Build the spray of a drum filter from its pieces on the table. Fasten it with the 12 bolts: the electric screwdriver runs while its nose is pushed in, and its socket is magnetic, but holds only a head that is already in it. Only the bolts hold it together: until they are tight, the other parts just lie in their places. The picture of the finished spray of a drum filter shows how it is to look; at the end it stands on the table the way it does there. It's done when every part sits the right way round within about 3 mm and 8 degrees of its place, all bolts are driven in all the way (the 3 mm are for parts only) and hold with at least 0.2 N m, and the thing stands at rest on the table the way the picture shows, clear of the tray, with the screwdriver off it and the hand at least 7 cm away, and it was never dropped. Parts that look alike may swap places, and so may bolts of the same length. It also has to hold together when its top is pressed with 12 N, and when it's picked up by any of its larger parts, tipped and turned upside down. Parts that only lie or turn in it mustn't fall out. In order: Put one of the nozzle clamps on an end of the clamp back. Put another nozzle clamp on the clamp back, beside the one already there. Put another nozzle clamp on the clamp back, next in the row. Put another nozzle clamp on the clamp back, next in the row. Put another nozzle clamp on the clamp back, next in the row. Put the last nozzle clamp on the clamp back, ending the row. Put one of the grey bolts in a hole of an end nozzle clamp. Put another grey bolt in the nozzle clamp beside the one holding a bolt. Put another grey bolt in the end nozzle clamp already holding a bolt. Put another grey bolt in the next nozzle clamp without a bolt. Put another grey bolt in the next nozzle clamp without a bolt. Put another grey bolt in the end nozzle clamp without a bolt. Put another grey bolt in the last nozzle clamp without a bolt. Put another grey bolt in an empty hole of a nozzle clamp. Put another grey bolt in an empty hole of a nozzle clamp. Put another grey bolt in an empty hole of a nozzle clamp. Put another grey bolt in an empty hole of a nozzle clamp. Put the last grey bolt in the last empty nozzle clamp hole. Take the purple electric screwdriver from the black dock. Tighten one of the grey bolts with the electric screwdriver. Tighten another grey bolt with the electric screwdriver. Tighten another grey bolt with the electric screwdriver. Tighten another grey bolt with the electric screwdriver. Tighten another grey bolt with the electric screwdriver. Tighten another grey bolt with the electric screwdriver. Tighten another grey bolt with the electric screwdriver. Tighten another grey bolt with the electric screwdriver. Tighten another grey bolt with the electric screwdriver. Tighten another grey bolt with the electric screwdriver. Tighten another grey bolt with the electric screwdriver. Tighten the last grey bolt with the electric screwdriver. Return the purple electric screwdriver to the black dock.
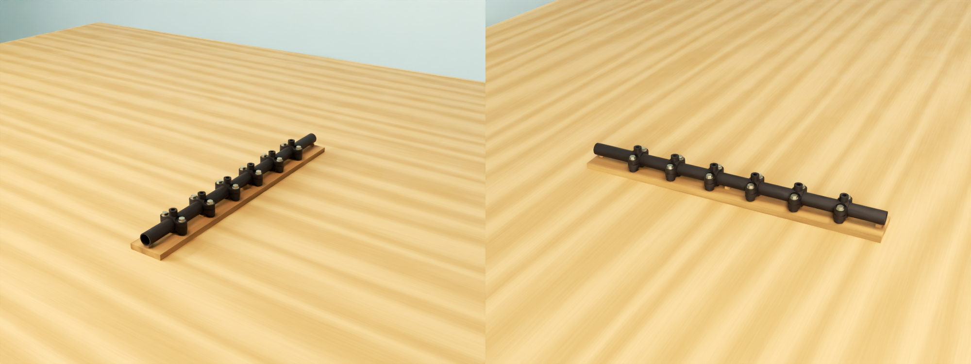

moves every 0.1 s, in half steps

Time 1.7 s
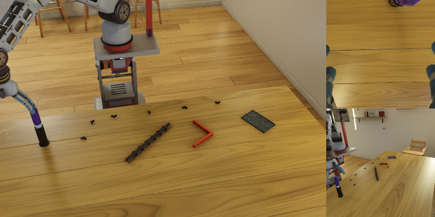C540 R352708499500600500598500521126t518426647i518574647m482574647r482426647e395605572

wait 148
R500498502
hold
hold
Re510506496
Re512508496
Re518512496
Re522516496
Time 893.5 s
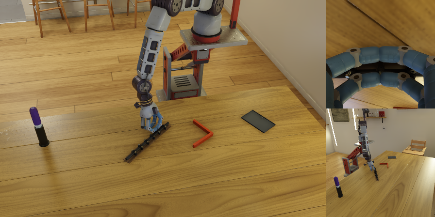C540 R491774542521596483561500579000t518494629i518504629m482506630r482492630e506632592

hold
hold
hold
hold
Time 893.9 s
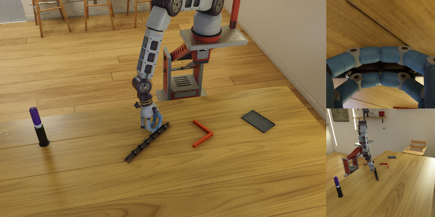C540 R491774542521596483561500579000t518494629i518504629m482506630r482492630e506632592

hold
hold
hold
hold
R500500500500498500500t500511492i500482487m500481486r500519486
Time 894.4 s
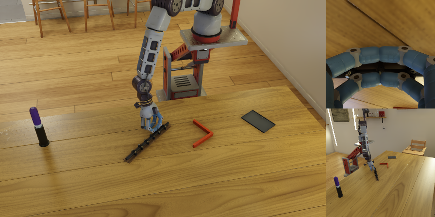C540 R491774542521596483561500579000t518494629i518504629m482506630r482492630e506632592

R500500500500494500500t500509494i500484489m500483488r500517489
R500500500500490500500i500485490m500484489r500516489
Rt500505497i500492495m500491494r500510494
Rt500499500i500501499m500499498r500502498
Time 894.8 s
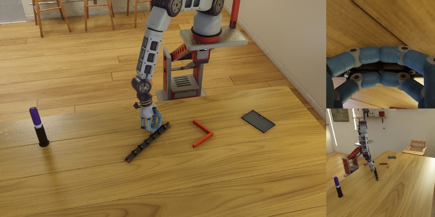C540 R491774542522596484558500582000t518494629i518504629m482506630r482492630e506633592

Rt500496502i500506502m500504501r500498501
Rt500497501i500505501m500505501
hold
Rt500498500i500503500m500503500r500497500
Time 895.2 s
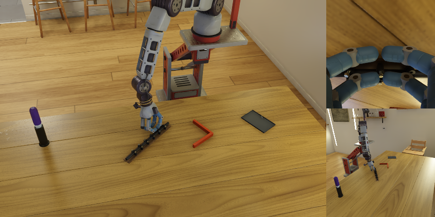C540 R491774542522596484558500582003t518490630i518509630m482510631r482490631e506633592

Rt500498500i500503500m500502500
Rt500498500r500498500
hold
Rt500498500i500502500m500502500r500498500
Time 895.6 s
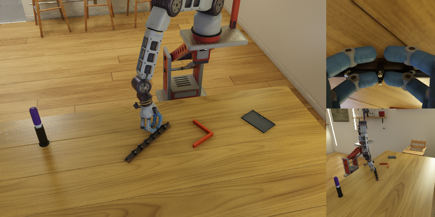C540 R491774542522596484558500582008t518488630i518512630m482512631r482488630e506633592

Rt500498500i500502500m500502500
Rm500502500r500498500
hold
hold
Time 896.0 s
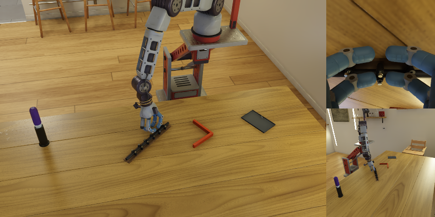C540 R491774542522596484558500582011t518486630i518514630m482514631r482486630e506633592

hold
hold
hold
hold
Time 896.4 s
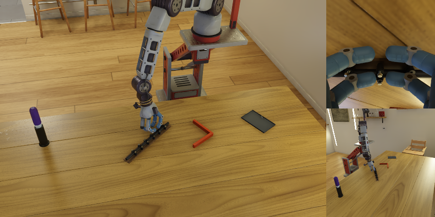C540 R491774542522596484558500582011t518486630i518514630m482514631r482486630e506633592

hold
hold
hold
hold
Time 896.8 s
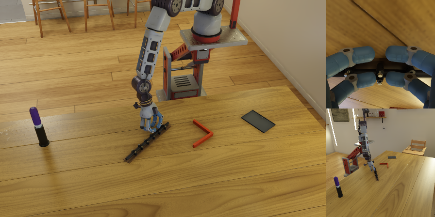C540 R491774542522596484558500582011t518486630i518514630m482514631r482486630e506633592

hold
hold
hold
hold
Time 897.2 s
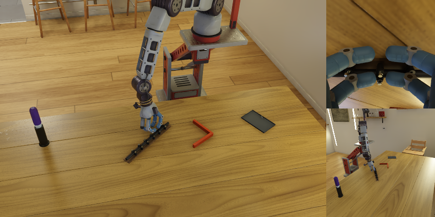C540 R491774542522596484558500582011t518486630i518514630m482514631r482486630e506633592

hold
hold
hold
hold
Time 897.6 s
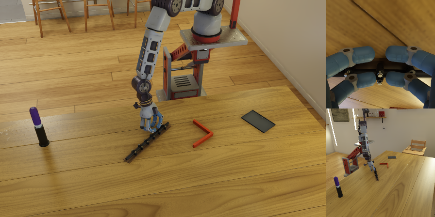C540 R491774542522596484558500582011t518486630i518514630m482514631r482486630e506633592

hold
hold
hold
hold
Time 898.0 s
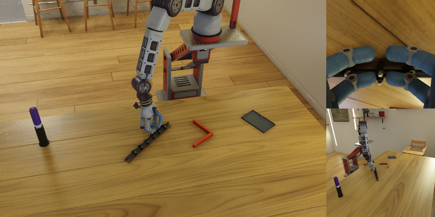C540 R491774542522596484558500582011t518486630i518514630m482514631r482486630e506633592

hold
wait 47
R500498500
R500494500
R506484502500498502500
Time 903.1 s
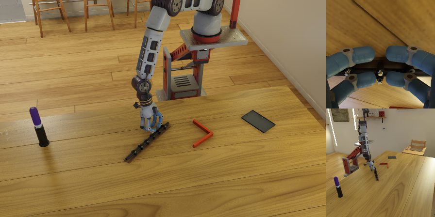C540 R491773542522596484558501582011t518486630i518514630m482514631r482486630e506632592

R516476502500496504500
R534468505498492508500
R556466507498486512500
R578466513496480516500
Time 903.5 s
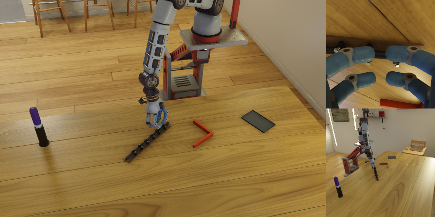C540 R499767543517597484551505586011t518486630i518514630m482514631r482486630e511624592

R594472514496474520500
R602478516496470522500
R606482516498468524500
R608484520498466526500
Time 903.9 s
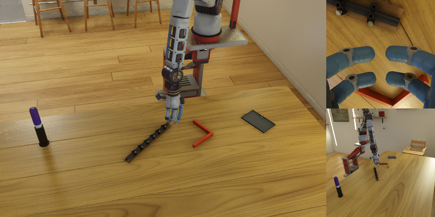C540 R519763547504599484531514594011t518486630i518514630m482514631r482486630e527614590

R610484518496464526500
R608488520494462526500
R606490520492462528500
R608494520492460528500
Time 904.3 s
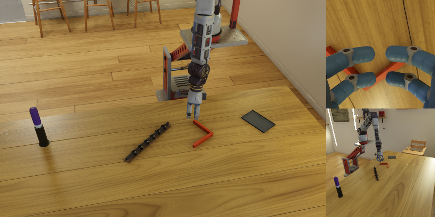C540 R540760550490597478502522597011t518486630i518514630m482514631r482486630e547608587

R610494516490456526500
R612498514490454526500
R614498512488452528500
R616500514488452530500
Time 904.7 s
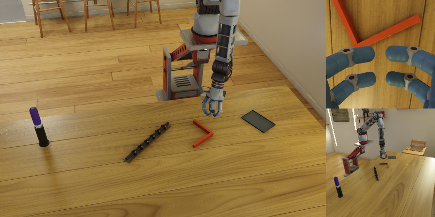C540 R562759552481592466466527590011t518486630i518514630m482514631r482486630e570607587

R618500516488450530500
R618502518486448530500
R618502518483448532500
R618506518481448532500
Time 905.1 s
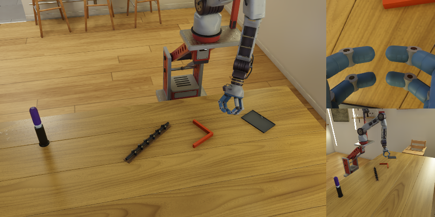C540 R586759555477583449432523569011t518486630i518514630m482514631r482486630e596611590

R620508516479448532500
R618510518479450532500
R618510520477452532500
R614514522476454530500
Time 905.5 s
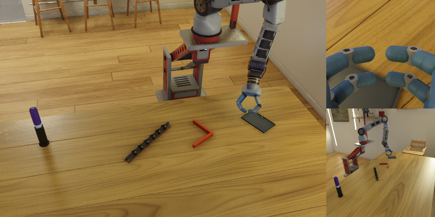C540 R610761559481569431409513539011t518486630i518514630m482514631r482486630e622621598

R610520524474456528500
R598524522474462524500
R578526519478470520500
R554524513484478514500
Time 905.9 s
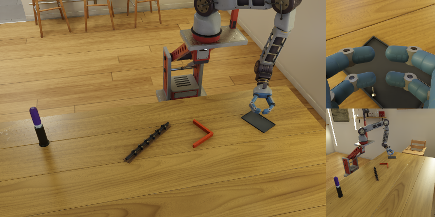C540 R628765562489554417401502514011t518486630i518514630m482514631r482486630e640635608

R532520509492488508500
R514512502496494502500
R504506500
R500502500500500500500
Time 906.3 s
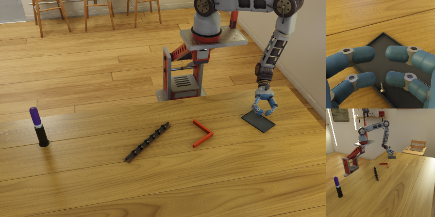C540 R631767563492552415401500510011t518486630i518514630m482514631r482486630e644640610

hold
hold
hold
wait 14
R500498498496504500500
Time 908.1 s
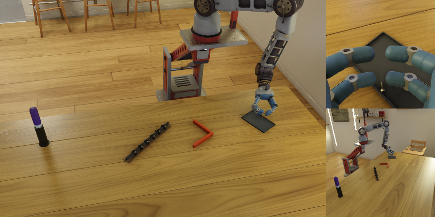C540 R631767563491552415401500511011t518486630i518514630m482514631r482486630e644640611

R500494498490510502500
R500490498482522504500
R498484500474534504500
R496484502468546501500
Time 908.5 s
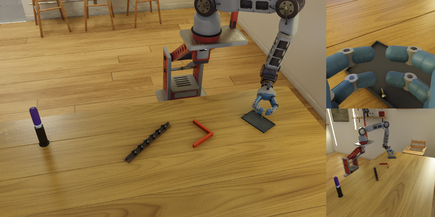C540 R630764562475540412404501528011t518486630i518514630m482514631r482486630e648644615

R494486508466554501500
R496490510466560497500
R494494512470562494500
R494498512474564490500
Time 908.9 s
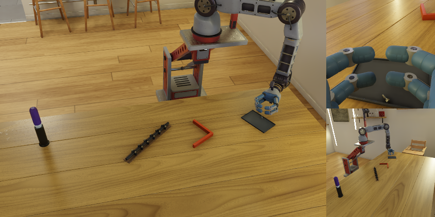C540 R628762565441523422423514562011t518486630i518514630m482514631r482486630e654653620

R494500510480566488500
R496502508484566486500
R496502506488566482500
R496502508492566482500
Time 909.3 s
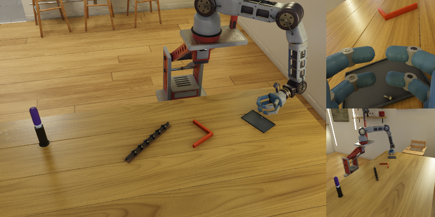C540 R627762568415524454460528588011t518486630i518514630m482514631r482486630e652659617

R498502506496566480500
R498504504500566480500
R498506504502566478500
R498506504506566478500
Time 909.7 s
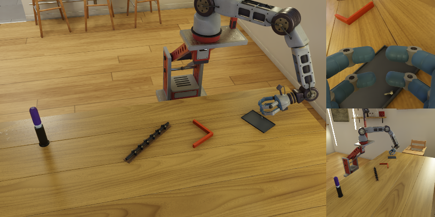C540 R626763571407537495507530595011t518486630i518514630m482514631r482486630e646661608

R500506502508566478500
R500506500512566478500
R498508500516564476500
R498510500518560476500
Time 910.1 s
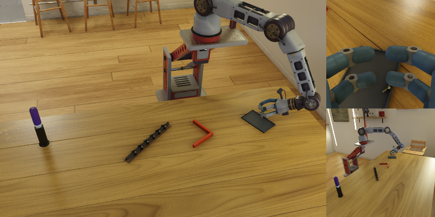C540 R627765572422549538552516584011t518486630i518514630m482514631r482486630e635664597

R498514500518556478500
R500516500516546482500
R500516498512534484500
R500516500508522490500
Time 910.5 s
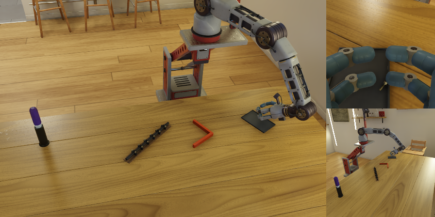C540 R628768573443553563575501566011t518486630i518514630m482514631r482486630e625669589

R500512500
R500508502
hold
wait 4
R500504500
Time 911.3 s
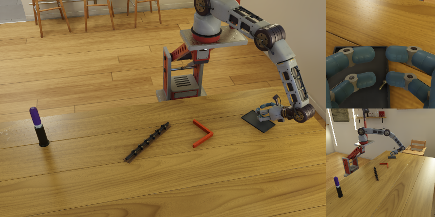C540 R628769573445552565577500564011t518486630i518514630m482514631r482486630e624671588

R500508500500502500500
R500510500
R500506500
R500504500
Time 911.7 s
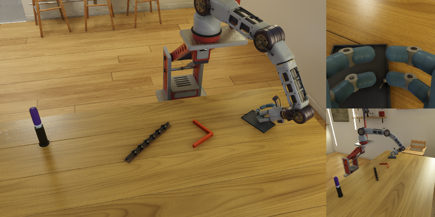C540 R628771573446552566577500564011t518486630i518514630m482514631r482486630e623673588

R498504500
R498504500
R498504500
R500504500
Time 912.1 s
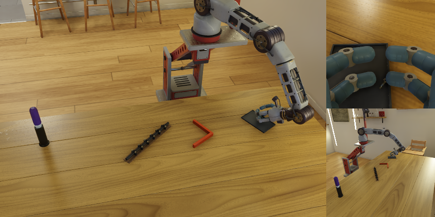C540 R628772573446552566577500564011t518486630i518514630m482514631r482486630e623674588

hold
R500500500
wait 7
R500500502
R500498502
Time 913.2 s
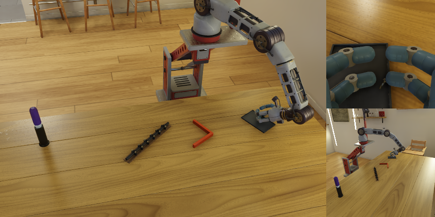C540 R628772573446552566577500564011t518486630i518514630m482514630r482486630e623674588

R496498498
R492498492
R488500488
R486500488
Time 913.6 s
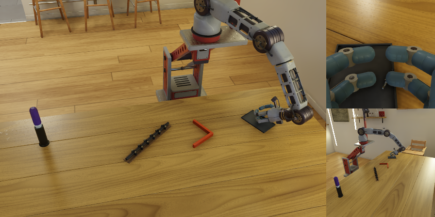C540 R626771571446552566577500564011t518486630i518514630m482514630r482486630e622674587

R484500490
R486500490
R486500488
R488500488
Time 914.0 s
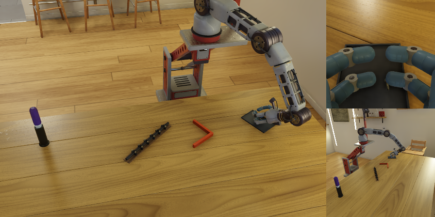C540 R623771569446552566577500564011t518486630i518514630m482514630r482486630e621674586

R492494494
R498484502
R492472516
R484468530
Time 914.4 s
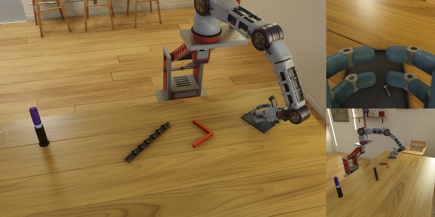C540 R621768571446552566577500564011t518486630i518514630m482514630r482486630e620670585

R484476528
R492490514
hold
hold
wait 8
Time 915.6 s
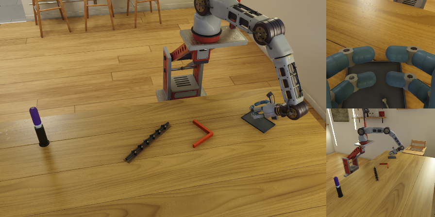C540 R620766573446552566577500564011t518486630i518514630m482514630r482486630e620663585

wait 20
R500496500
R500492500
R502486502496500500500
R502482502488500504500
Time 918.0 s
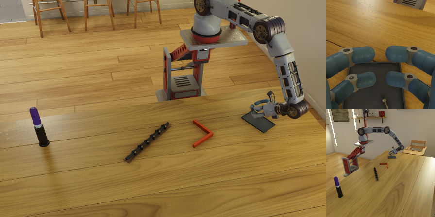C540 R620764574446553565577501564011t518486630i518514630m482514630r482486630e620661585

R504480502476502508500
R504488502464506511500
R506494504450510513500
R506502504440514511500
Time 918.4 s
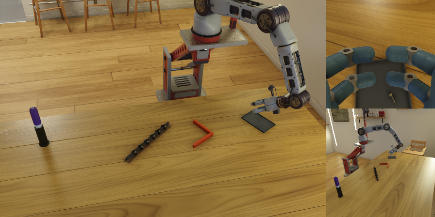C540 R621762574444565551579525556011t518486630i518514630m482514630r482486630e623649588

R508506504434518507500
R506510502432524503500
R508512502434528497500
R508512500438532489500
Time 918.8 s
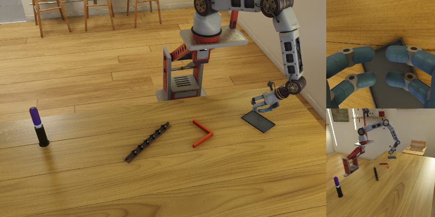C540 R623765573450582526586545525011t518486630i518514630m482514630r482486630e625634594

R510512498442536483500
R512510496444540479500
R514508496450544473500
R512506496457548467500
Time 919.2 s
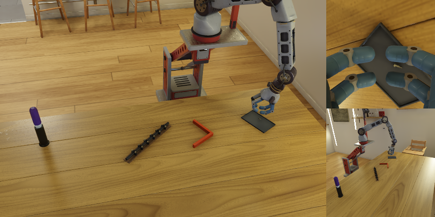C540 R626768572468595505593532484011t518486630i518514630m482514630r482486630e623623598

R512506496465550461500
R512508496471550458500
R512506494477550456500
R514504494481550452500
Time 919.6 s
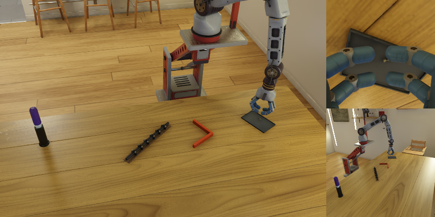C540 R629769570496600493586500449011t518486630i518514630m482514630r482486630e617616598

R512502492485548450500
R510500492489548448500
R508498490493550448500
R508498490499552448500
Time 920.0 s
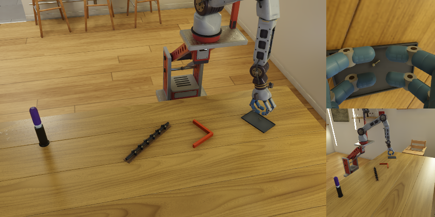C540 R632768568526595481558469424011t518486630i518514630m482514630r482486630e609615594

R508498490503552450500
R506496490507550450500
R504496488511550450500
R502496488515548448500
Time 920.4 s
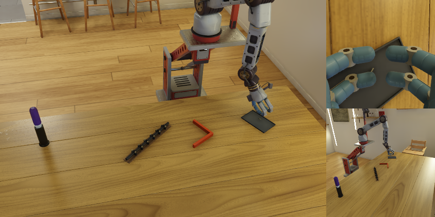C540 R634767566549583473515461409011t518486630i518514630m482514630r482486630e602620588

R502496490519548448500
R500496490521546448500
R500498490523542448500
R496500490525538448500
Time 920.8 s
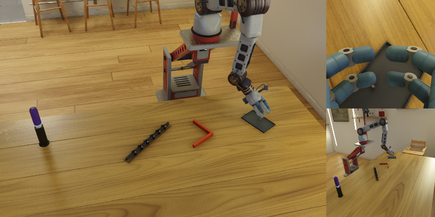C540 R635766563566567466475478406011t518486630i518514630m482514630r482486630e595628581

R496500490523534452500
R496504492519526460500
R498508496512518470500
R498510498508510482500
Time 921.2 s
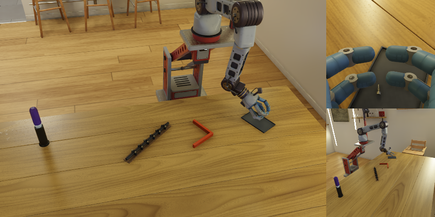C540 R634766562575553461456498410011t518486630i518514630m482514630r482486630e590638576

R498506500504504492500
R500502500
hold
hold
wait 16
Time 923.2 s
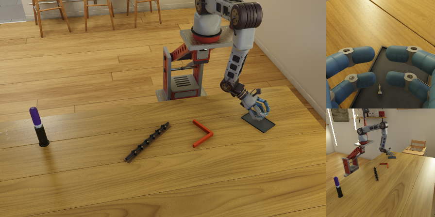C540 R634767562576552461455500411011t518486630i518514630m482514630r482486630e589640575

R498504502500502498500
R496508504502502498500
R494510506
R494510504504500498500
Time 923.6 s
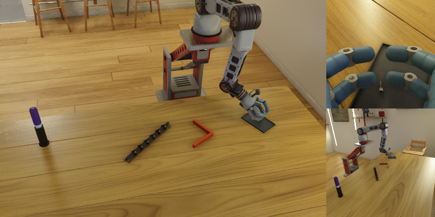C540 R633768563576552461454501411011t518486630i518514630m482514630r482486630e589642575

R494510504504502498500
R494510504504502498500
R492508504504502498500
R492508502
